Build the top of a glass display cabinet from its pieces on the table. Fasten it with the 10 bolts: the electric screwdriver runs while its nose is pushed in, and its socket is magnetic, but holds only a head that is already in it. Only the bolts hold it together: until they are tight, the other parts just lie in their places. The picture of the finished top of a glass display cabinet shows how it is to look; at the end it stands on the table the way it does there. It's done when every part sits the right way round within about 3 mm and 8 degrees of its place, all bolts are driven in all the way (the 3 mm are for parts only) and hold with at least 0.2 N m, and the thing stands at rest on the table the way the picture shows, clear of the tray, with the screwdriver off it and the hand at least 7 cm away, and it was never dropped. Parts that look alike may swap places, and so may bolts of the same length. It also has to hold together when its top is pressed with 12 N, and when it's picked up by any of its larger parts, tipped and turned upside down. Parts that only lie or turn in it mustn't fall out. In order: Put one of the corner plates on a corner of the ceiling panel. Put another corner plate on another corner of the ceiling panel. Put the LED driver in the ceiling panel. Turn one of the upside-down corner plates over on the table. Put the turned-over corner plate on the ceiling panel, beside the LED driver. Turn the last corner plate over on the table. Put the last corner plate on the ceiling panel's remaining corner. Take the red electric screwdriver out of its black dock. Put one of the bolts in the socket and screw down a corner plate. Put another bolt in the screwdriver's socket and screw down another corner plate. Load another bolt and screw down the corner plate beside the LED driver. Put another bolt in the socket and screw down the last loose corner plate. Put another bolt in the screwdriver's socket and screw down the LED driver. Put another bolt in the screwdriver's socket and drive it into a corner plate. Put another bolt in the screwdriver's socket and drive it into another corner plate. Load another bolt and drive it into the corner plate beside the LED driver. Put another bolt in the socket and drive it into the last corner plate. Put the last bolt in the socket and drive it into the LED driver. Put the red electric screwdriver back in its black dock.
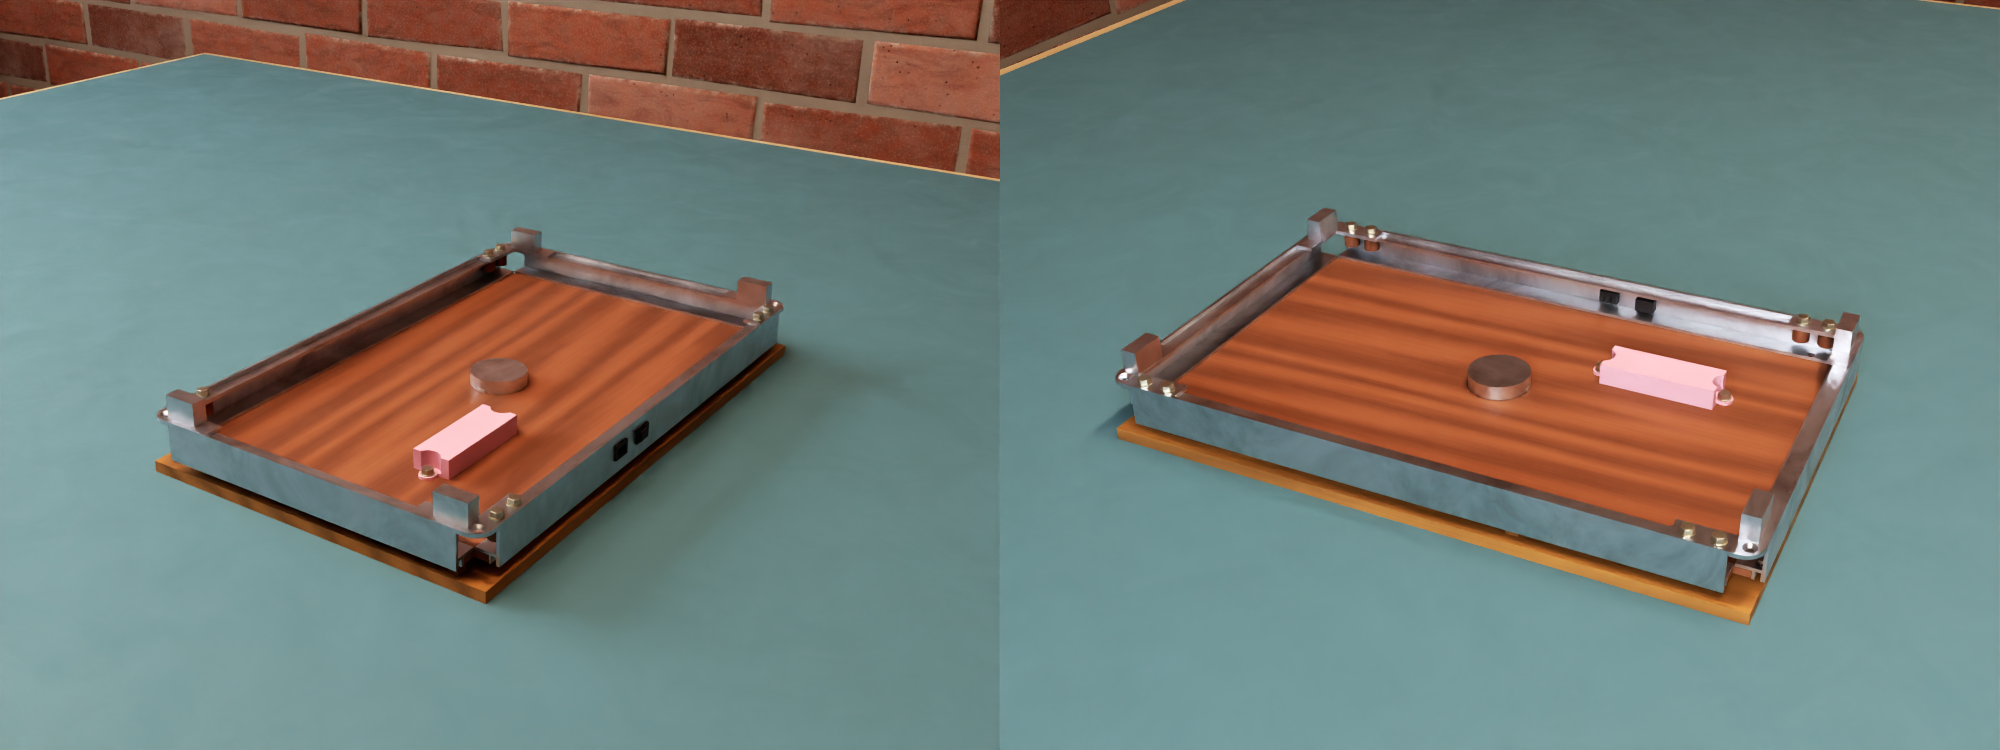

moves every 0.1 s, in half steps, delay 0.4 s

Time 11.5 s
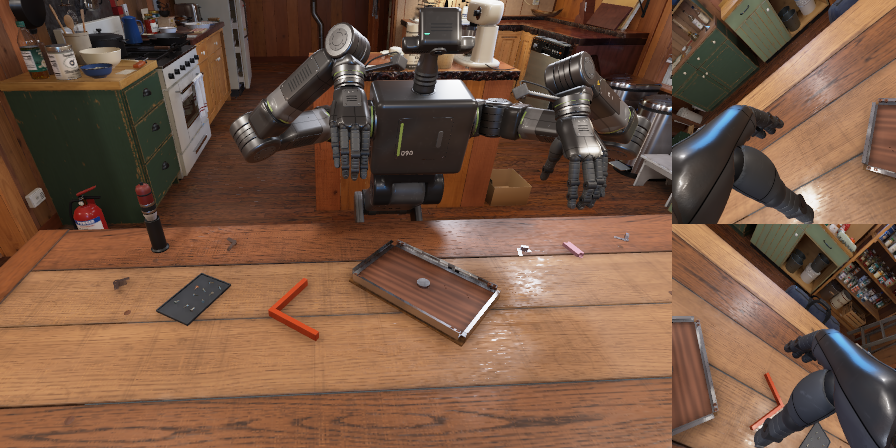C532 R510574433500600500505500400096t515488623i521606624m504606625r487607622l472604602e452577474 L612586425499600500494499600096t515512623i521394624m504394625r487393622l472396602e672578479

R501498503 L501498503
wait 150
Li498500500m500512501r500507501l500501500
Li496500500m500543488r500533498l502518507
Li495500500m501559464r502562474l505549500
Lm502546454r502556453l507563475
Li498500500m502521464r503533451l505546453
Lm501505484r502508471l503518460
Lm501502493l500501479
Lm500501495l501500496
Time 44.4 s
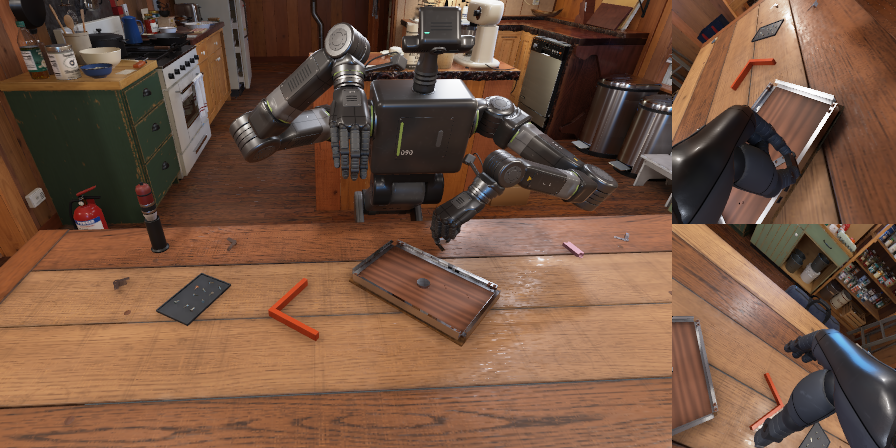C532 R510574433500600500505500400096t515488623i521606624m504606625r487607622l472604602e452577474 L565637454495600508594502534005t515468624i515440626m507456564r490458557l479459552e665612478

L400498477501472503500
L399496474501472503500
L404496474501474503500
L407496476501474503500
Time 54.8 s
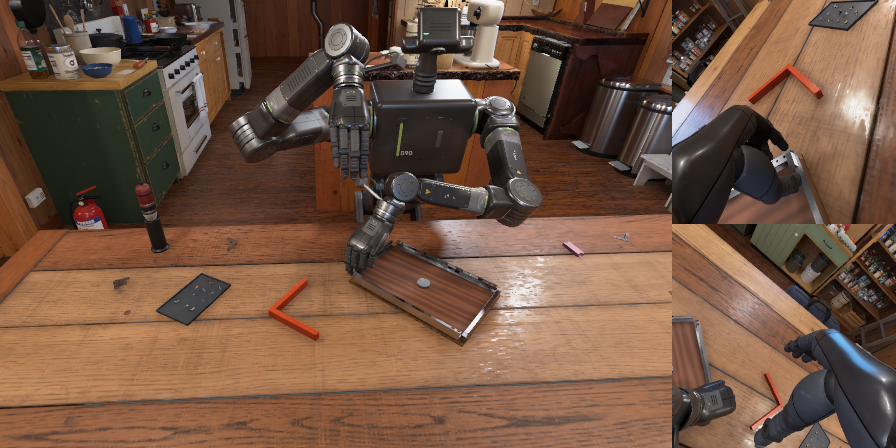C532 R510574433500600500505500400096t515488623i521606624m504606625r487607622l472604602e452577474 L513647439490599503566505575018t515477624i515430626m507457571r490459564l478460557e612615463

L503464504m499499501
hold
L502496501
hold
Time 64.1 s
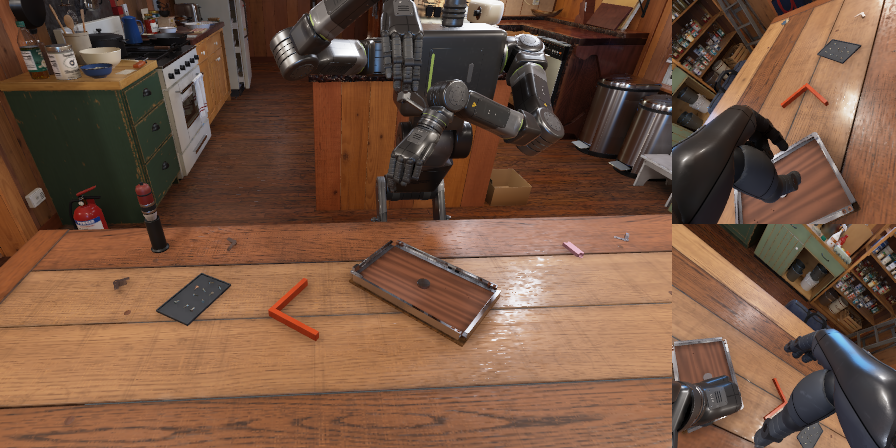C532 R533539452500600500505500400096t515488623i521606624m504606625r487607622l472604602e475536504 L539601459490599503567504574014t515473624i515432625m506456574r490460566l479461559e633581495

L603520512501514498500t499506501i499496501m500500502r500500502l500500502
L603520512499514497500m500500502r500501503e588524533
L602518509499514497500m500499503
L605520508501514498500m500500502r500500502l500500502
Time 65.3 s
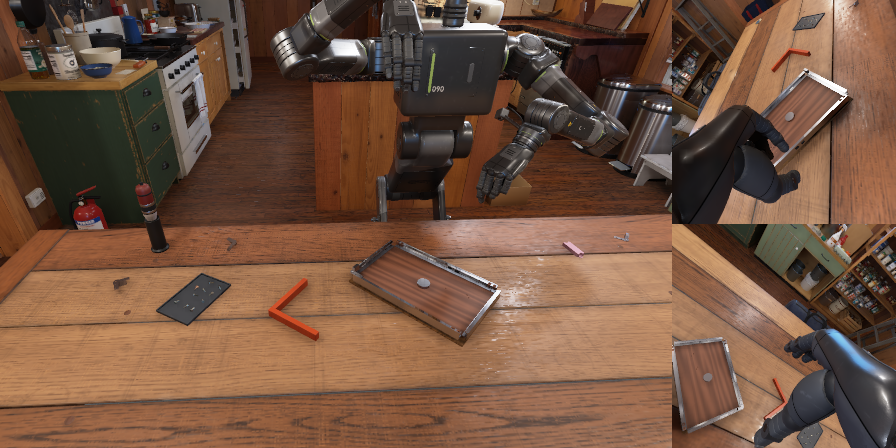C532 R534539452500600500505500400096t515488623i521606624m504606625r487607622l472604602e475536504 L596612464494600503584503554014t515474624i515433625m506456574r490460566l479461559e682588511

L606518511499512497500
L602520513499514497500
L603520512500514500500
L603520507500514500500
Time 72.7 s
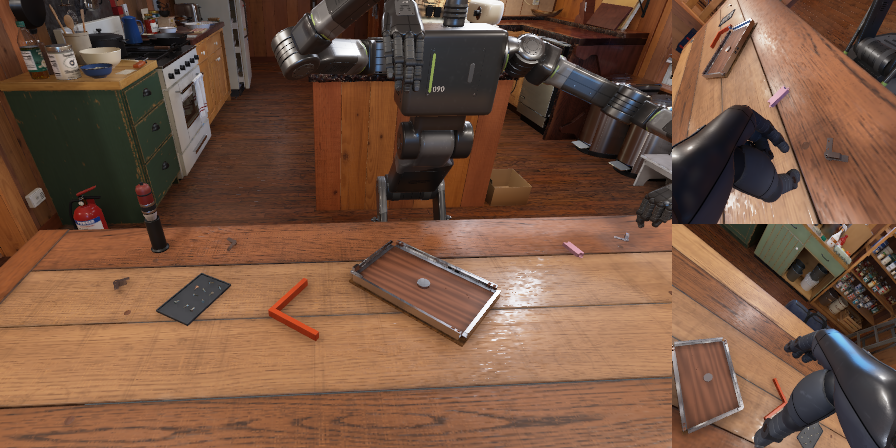C532 R534539452500600500505500400096t515488623i521606624m504606625r487607622l472604602e475536504 L713638475502600504600498509011t515472624i516434625m506456574r490460565l479461559e714576543

L493502523521470484500r500500501l500500501
L492502521519470483500m500500501
L490504520518470482500
L491504518514468480500
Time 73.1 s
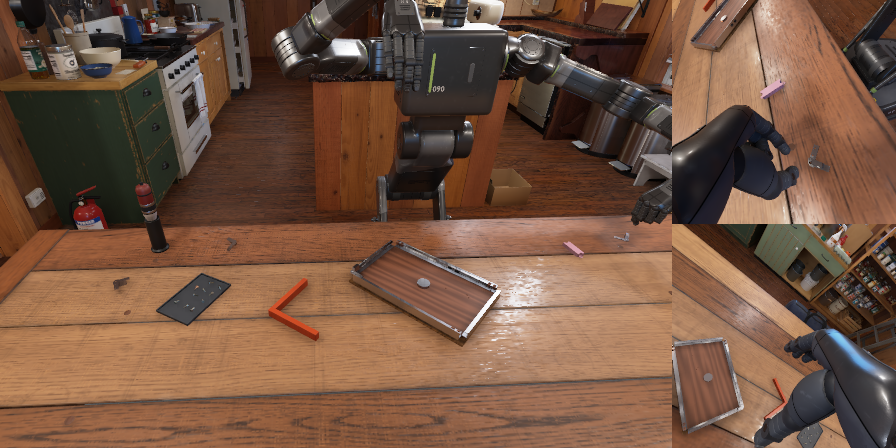C532 R534538452500600500505500400096t515488623i521606624m504606625r487607622l472604602e475536504 L712639480511597521596484524009t515470624i516436625m506457573r491460565l479461558e716573546

L493502519514468480500
L494500517511468481500
L493502514510468480500
L493502514508466479500
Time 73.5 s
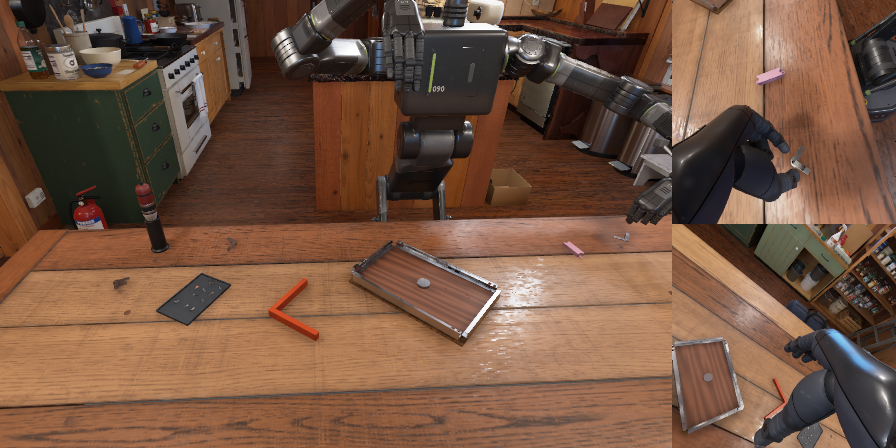C532 R534539452500600500505500400096t515488623i521606624m504606625r487607622l472604602e475536504 L711640485516592536587469540012t515472624i515434626m506457574r491460566l478461559e717572548

L494502513507466481500
L495502511504466482500
L496502509502466481500
L496502509500464482500
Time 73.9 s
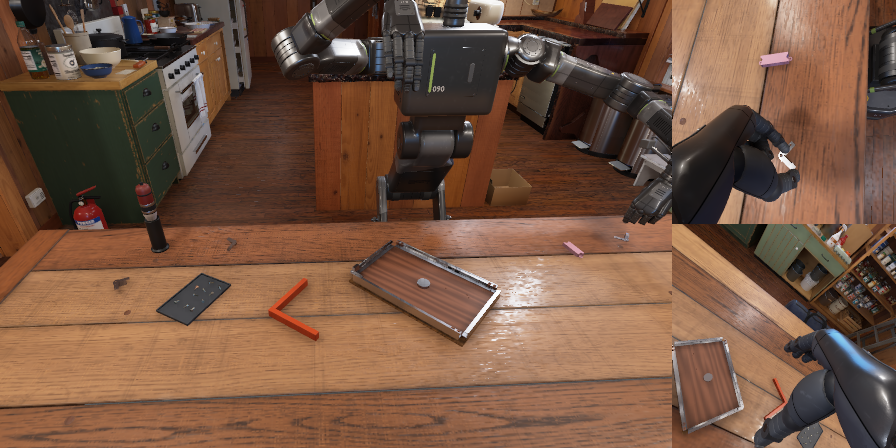C532 R534539452500600500505500400096t515488623i521606624m504606625r487607622l472604602e475536504 L710640489519585549568453556012t515472624i515434626m506457574r491460566l478461559e718570551

L496502509500464482500
L497502510498464481500
L498502508497466483500
L500500504494466484500
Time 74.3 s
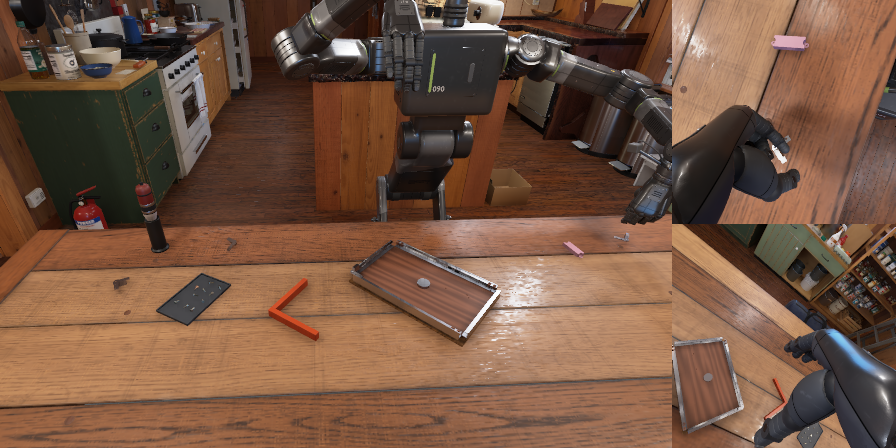C532 R534539452500600500505500400096t515488623i521606624m504606625r487607622l472604602e475536504 L709641491517582555550444567012t515472624i515434626m506457574r491460566l478461559e719568553

L501500503492464485500
L501500503490464484500
L498500504490464484500
L499500502490464484500
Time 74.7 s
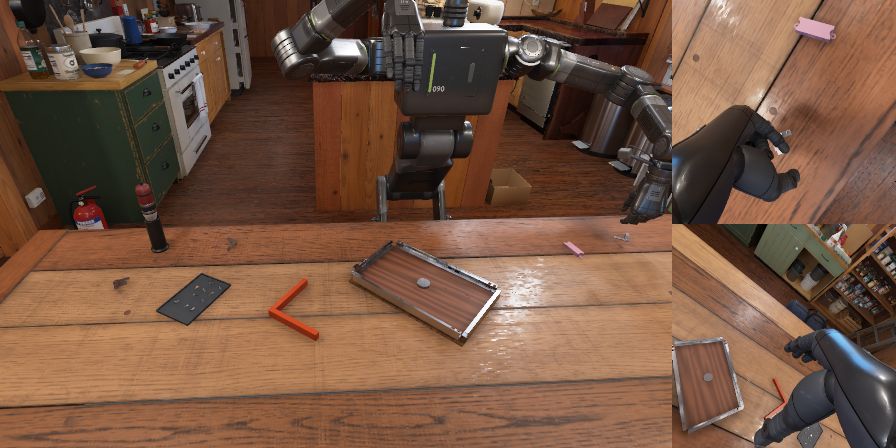C532 R534538452500600500505500400096t515488623i521606624m504606625r487607622l472604602e475536504 L709642492513580558525441576012t515472624i515434626m506457574r491460566l478461559e720566556

L501500503489464486500
L502500501486464487500
L503500499484466488500
L504500497483466490500
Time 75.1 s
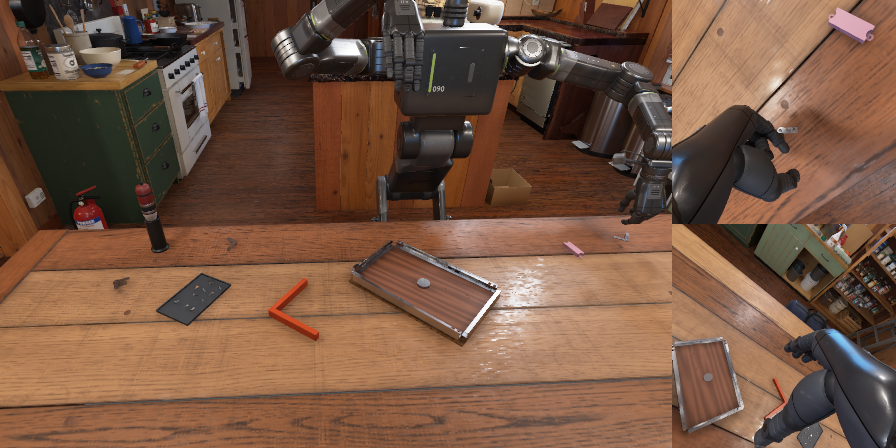C532 R534538452500600500505500400096t515488623i521606624m504606625r487607622l472604602e475536504 L709643493508583556499444583012t515472624i515434626m506457574r491460566l478461559e721564559

L505500498481466489500
L508500497481466489500
L508500497481466489500
L506500496480468490500
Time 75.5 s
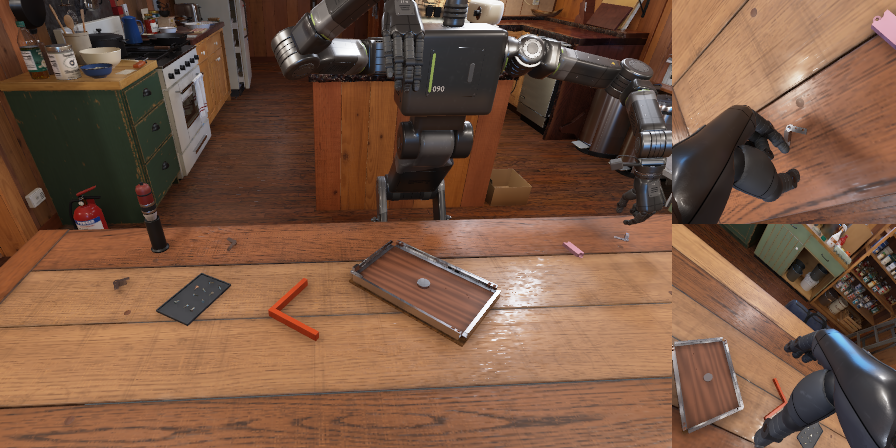C532 R534538452500600500505500400096t515488623i521606624m504606625r487607622l472604602e475536504 L709643492502587550474453584012t515472624i515434626m506457574r491460566l478461559e722562561

L504498497477468491500
L505500498477470493500
L506500496474470494500
L508500497474470494500
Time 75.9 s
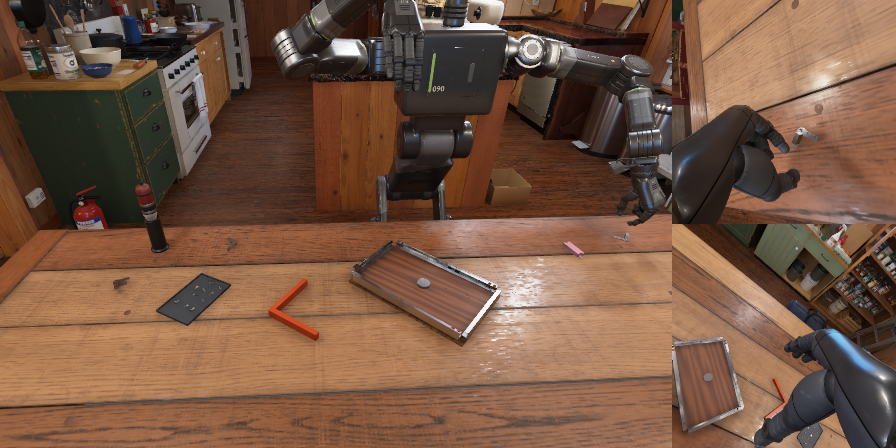C532 R534538452500600500505500400096t515488623i521606624m504606625r487607622l472604602e475536504 L711644491498593537449468579012t515472624i515434626m506457574r491460566l478461559e722560563

L506500496474470494500
L508500497478472494500
L506500496480476495500
L505500498482480496500
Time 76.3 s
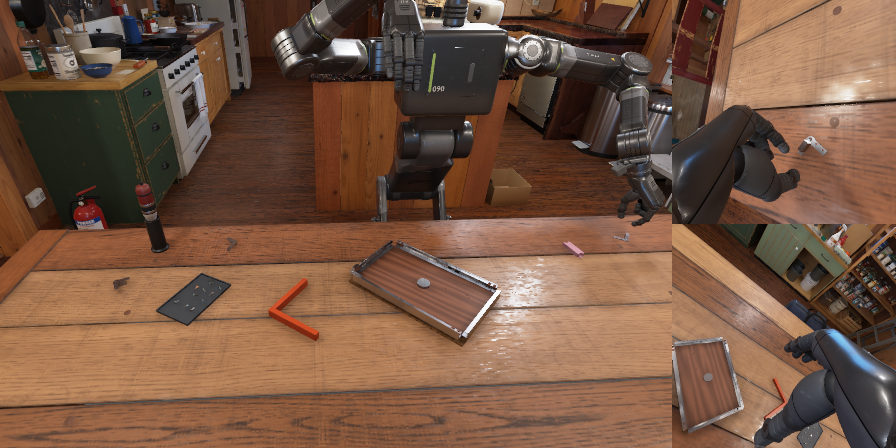C532 R534538452500600500505500400096t515488623i521606624m504606625r487607622l472604602e475536504 L712644490497597523434481572012t515472624i515434626m506457574r491460566l478461559e722559565

L501500498486484498500
L500498500492490498500
L498498499
hold
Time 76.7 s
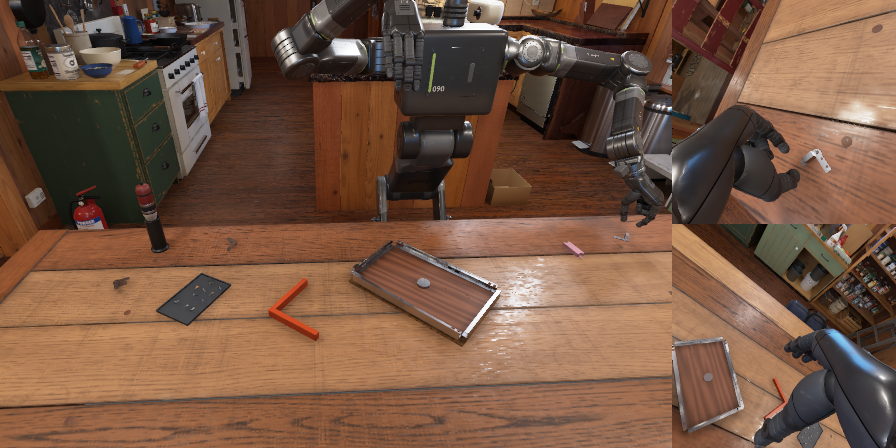C532 R534538453500600500505500400096t515488623i521606624m504606625r487607622l472604602e475536504 L714645488498600506420495560012t515472624i515434626m506457574r491460566l478461559e722559566

hold
hold
hold
hold
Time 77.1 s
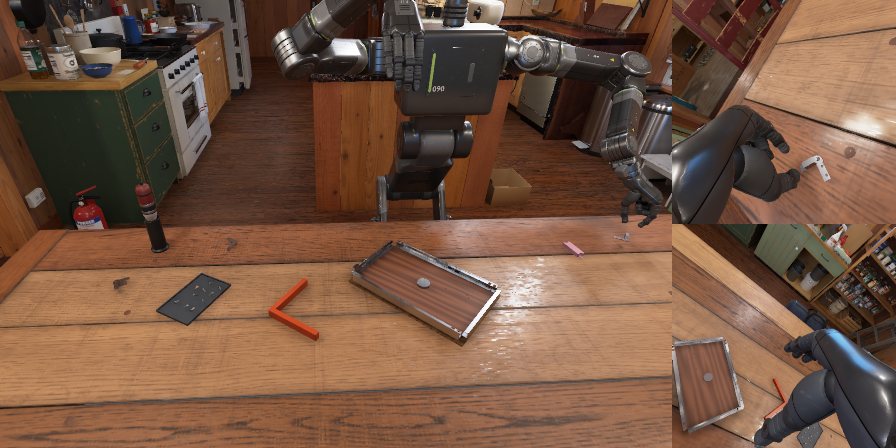C532 R534538452500600500505500400096t515488623i521606624m504606625r487607622l472604602e475536504 L714645488499600500416499554012t515472624i515434626m506457574r491460566l478461559e722559566

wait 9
L497500501
L495514497
L492532494
L493540492e494530484
L496536494
L497520496
hold
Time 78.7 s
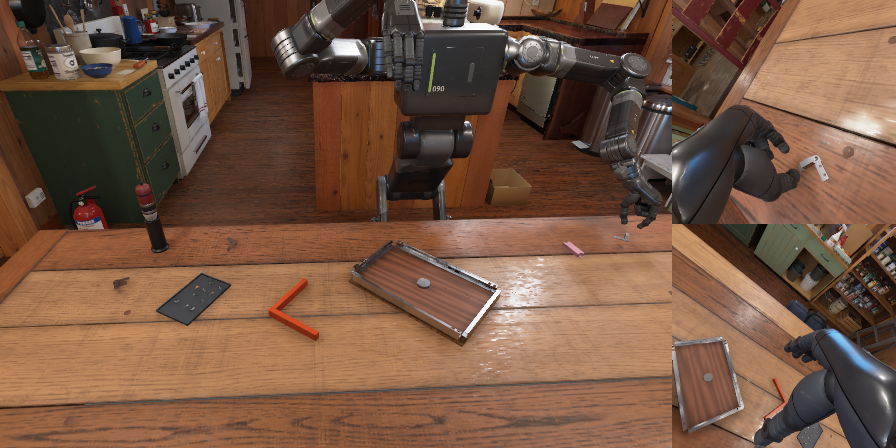C532 R534538453500600500505500400096t515488623i521606624m504606625r487607622l472604602e475536504 L714647487499600500416499554012t515472624i515434626m506457574r491460566l478461559e722560566

L497500501
hold
hold
hold
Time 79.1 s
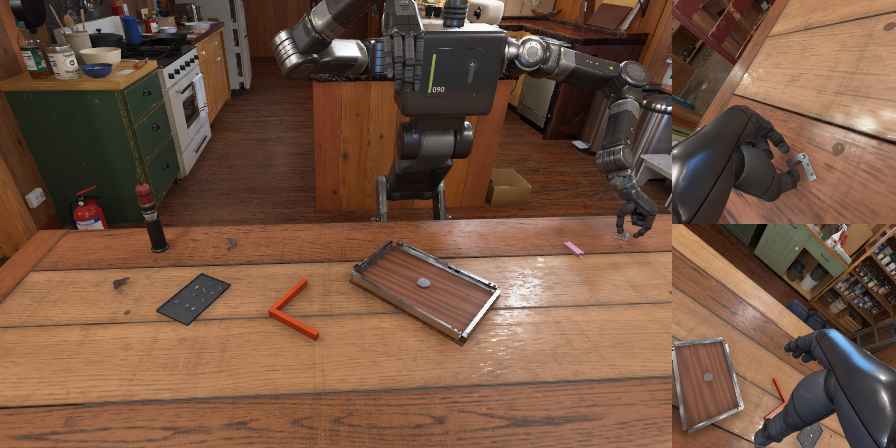C532 R534538452500600500505500400096t515488623i521606624m504606625r487607622l472604602e475536504 L713653486499600500416499554012t515472624i515434626m506457574r491460566l478461559e721565563

L498502499
L498506499
L498508499
L500506500
L499506502
L499506502
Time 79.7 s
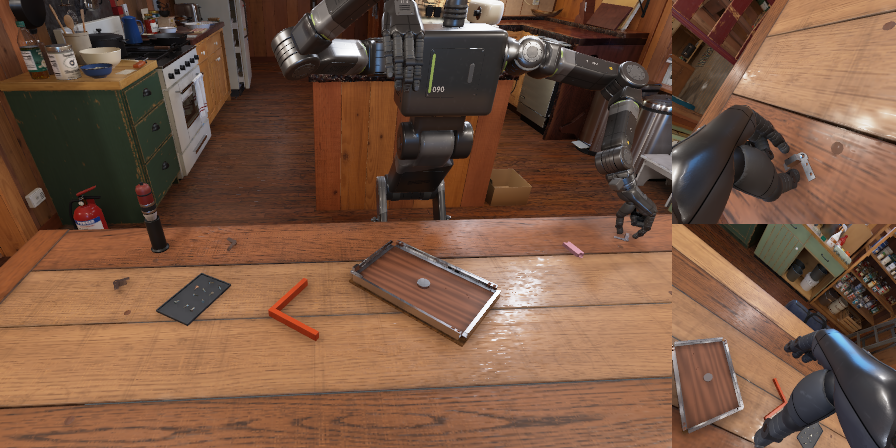C532 R534538452500600500505500400096t515488623i521606624m504606625r487607622l472604602e475536504 L713654486499600500416499554012t515472624i515434626m506457574r491460566l478461559e721566563

L499498502
hold
hold
hold
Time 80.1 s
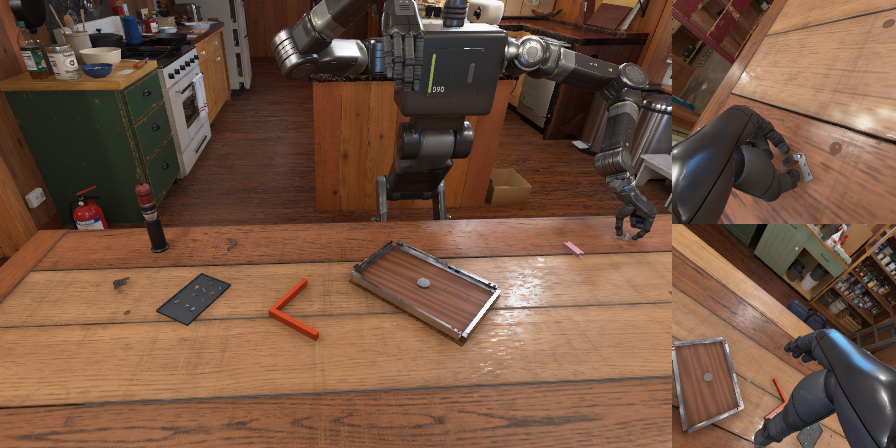C532 R534538453500600500505500400096t515488623i521606624m504606625r487607622l472604602e475536504 L713655486499600499416500554011t515472624i515435625m506457574r491460566l478461559e721567563

hold
Li499499500
Lt500498500i500502500
Lt500495500i500505500
L498496499
Lt500496500i501506500
Lt500496500i501506500
Lt500496500i501505500
